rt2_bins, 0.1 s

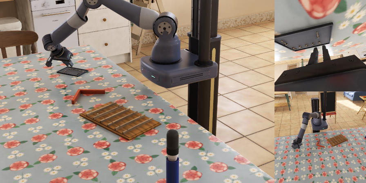R 433 -427 37, -51 -43 -74, 64 -77 0, 17. Base. Camera 1000 1652 773, -39 -83 -40, -90 44 -3

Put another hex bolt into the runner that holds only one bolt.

0 128 128 128 128 128 128 216 128 128 128
